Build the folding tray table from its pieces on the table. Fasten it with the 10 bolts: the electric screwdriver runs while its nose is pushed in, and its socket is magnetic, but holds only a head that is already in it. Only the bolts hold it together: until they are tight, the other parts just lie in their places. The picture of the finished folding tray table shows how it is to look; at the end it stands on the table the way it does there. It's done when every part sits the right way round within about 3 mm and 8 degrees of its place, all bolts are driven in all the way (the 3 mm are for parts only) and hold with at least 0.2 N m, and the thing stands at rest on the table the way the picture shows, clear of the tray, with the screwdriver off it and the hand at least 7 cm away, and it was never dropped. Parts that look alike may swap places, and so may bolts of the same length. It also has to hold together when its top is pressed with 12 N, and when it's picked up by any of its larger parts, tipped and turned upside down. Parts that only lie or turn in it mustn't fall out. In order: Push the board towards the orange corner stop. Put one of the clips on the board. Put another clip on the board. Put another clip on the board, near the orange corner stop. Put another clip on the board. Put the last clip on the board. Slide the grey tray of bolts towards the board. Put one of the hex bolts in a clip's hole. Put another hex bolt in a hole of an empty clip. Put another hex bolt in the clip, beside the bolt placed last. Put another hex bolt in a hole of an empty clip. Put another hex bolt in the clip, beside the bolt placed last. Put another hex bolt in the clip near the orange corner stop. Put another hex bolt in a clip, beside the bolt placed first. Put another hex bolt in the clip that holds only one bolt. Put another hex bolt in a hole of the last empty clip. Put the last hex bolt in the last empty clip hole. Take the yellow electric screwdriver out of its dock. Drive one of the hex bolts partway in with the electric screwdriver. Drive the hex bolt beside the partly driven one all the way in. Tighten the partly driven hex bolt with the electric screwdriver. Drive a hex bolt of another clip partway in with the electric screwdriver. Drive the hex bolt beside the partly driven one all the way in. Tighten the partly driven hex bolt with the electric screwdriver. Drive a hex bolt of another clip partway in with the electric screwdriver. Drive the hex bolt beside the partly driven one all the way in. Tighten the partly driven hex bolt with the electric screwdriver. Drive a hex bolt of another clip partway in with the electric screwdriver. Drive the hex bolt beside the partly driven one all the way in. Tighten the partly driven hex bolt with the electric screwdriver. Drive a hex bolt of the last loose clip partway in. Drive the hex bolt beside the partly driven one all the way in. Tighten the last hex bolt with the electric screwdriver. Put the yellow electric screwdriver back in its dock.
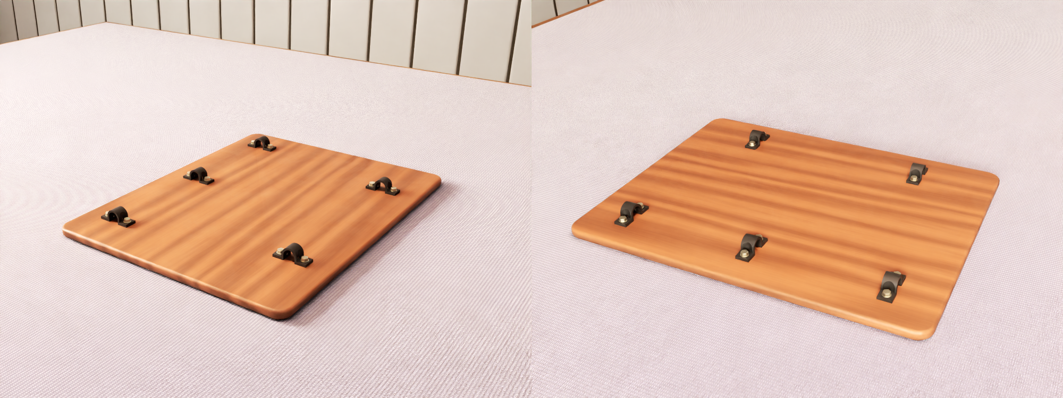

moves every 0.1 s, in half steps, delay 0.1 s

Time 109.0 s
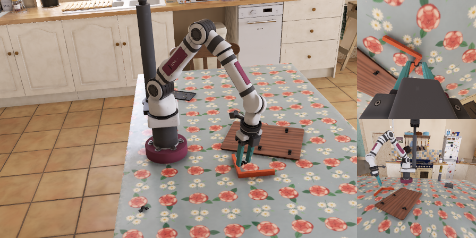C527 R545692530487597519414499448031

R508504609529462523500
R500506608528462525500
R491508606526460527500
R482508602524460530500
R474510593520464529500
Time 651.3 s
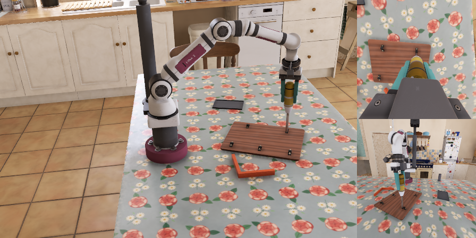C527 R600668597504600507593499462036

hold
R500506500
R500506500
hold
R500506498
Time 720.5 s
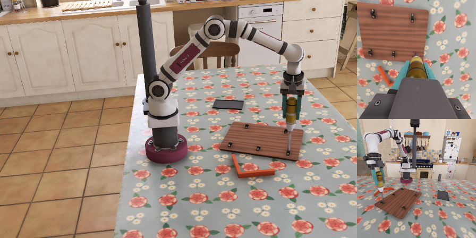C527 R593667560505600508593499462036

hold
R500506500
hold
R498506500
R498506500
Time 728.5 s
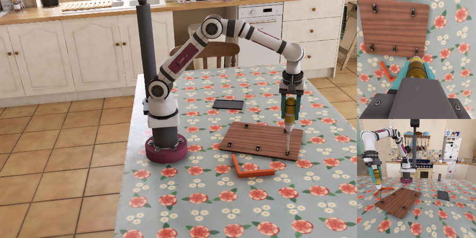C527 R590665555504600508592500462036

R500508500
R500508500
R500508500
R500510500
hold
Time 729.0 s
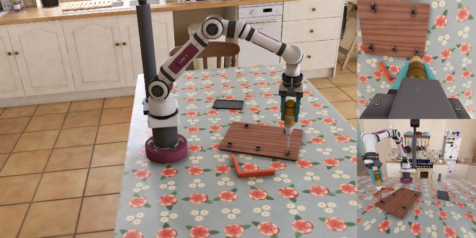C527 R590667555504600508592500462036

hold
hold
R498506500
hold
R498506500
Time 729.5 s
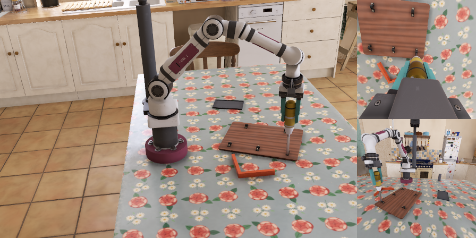C527 R590668555504600508592499462036

hold
R498506500
R498508498
hold
hold
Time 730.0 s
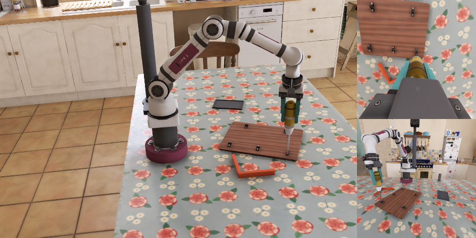C527 R590668555504600508592499462036

R498506500498500500500
hold
hold
R500508500
hold
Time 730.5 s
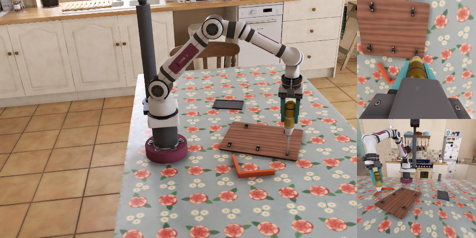C527 R590668555505600508592499462036

hold
R498506498
hold
hold
R500508500
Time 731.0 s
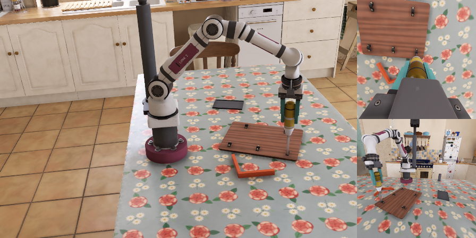C527 R590669555505600508592499462036

hold
hold
hold
hold
hold
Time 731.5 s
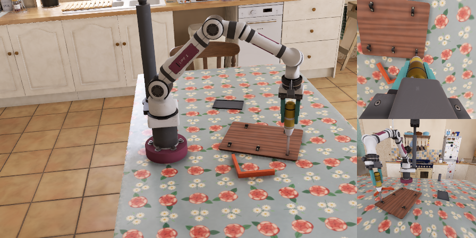C527 R590669555505600508592499462036

hold
R498508498
hold
hold
hold
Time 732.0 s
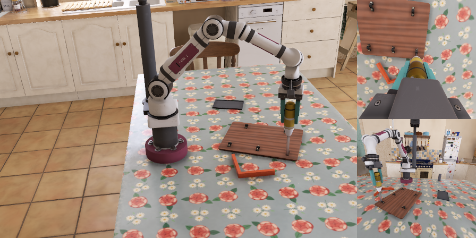C527 R590669555505600508593499462036

hold
hold
hold
hold
hold
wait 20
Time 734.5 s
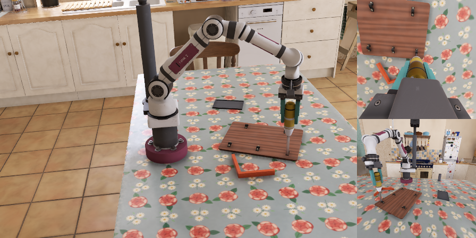C527 R590669555505600508592499462036

hold
hold
hold
hold
hold
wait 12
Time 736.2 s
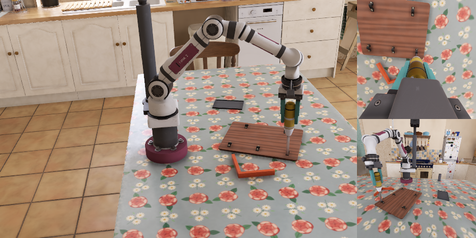C527 R590669555505600508592499462036

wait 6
R498506500
R488500502498500498500
R479494506497500495500
R467498511494500491500
R460504514492500489500
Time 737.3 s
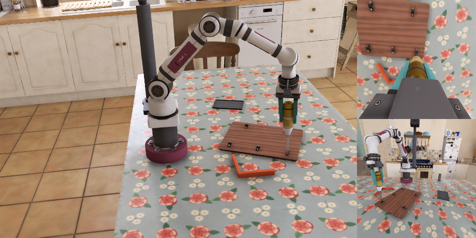C527 R588668555509599507592494462036

R460506516491500486500
R462508516491498487500
R466508515493498485500
R472510514493498487500
R476510513495500487500
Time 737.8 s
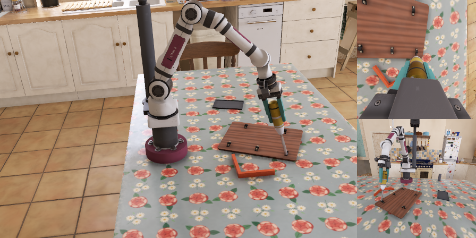C527 R580669559530595497589471464035

R480508510496500489500
R487504507498500490500
R495500503499500494500
R500494502499500496500
R502490502
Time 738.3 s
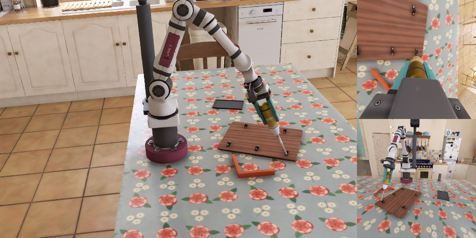C527 R576671561542590492584458465036

R502486500
R500486498500498502500
R494484499502500508500
R490482502505502513500
R483484506509500523500
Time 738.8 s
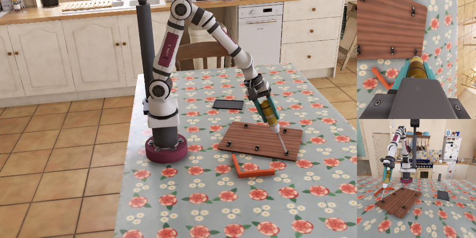C527 R575668561541591493585460465036

R480480510512500530500
R476480513515500534500
R476482513515500534500
R480490510514500528500
R483496508511500522500
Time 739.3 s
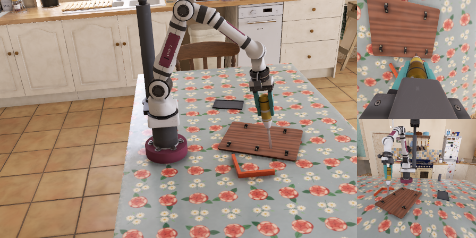C527 R570663563516599503592486462036

R491500504507500513500
R496504501501500506500
hold
R500500500
hold
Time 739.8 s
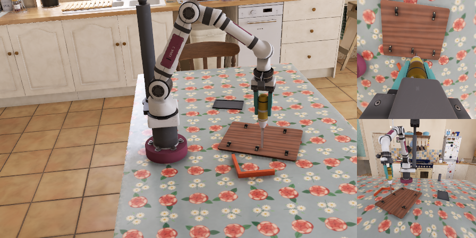C527 R568664564504600507592499462036

hold
hold
hold
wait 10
R501498504500500502500
R504500507501500504500
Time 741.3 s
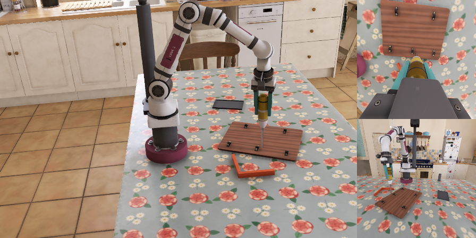C527 R568664564504600507592499462036

R509500513500500508500
R511502516498500511500
R510504520497500513500
R513504522497502513500
R513504524497502513500
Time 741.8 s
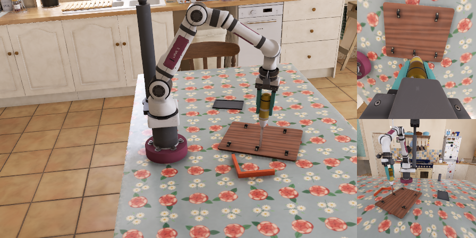C527 R570665569493600505592508461036

R511502522498500511500
R508500517498500509500
R504498511499500506500
hold
hold
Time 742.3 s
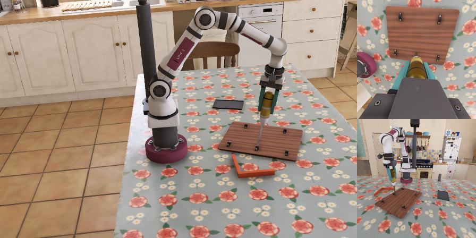C527 R572666573486599503591514461036

R500498500
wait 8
R500500500
hold
hold
R500500500
hold
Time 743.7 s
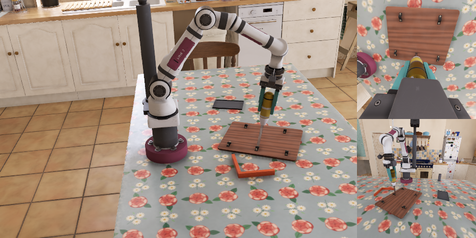C527 R572666573486599504591514461036

hold
hold
R500500500
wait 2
R500498498
R500500498
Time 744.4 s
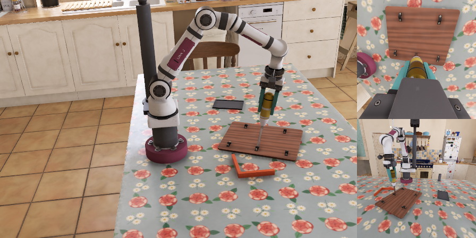C527 R572667573486599504591514461036

hold
hold
R500500500
hold
hold
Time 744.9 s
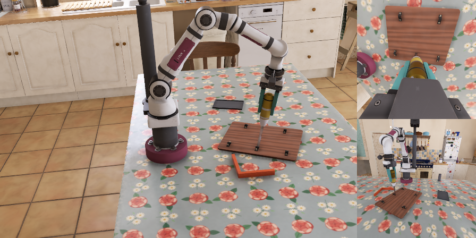C527 R572667573486599504591514461036

R500498500
R500500500
hold
hold
R500500500
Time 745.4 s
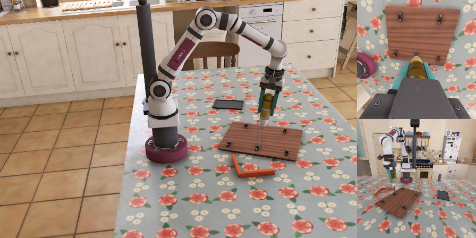C527 R572667573486599504591514461036

hold
hold
hold
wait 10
R498498498
R496498499
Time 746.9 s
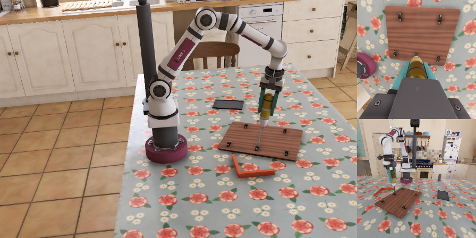C527 R572667573486599504591514461036

R493498497500500498500
R489498498499500496500
R487498497501500496500
R487498497501500496500
R487500497501500496500
